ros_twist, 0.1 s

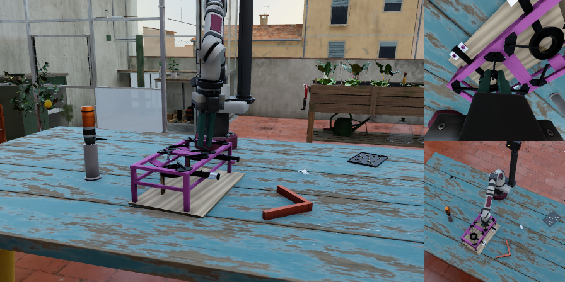R 424 75 124, -8 -10 -99, 61 -79 3, 13. Camera 1343 339 364, -94 -25 -24, -26 97 1

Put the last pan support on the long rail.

twist: {linear: {x: -0.083, y: -0.142, z: 0.070}, angular: {x: 0.05, y: 0.07, z: -0.46}}
gripper: {position: 0.016}
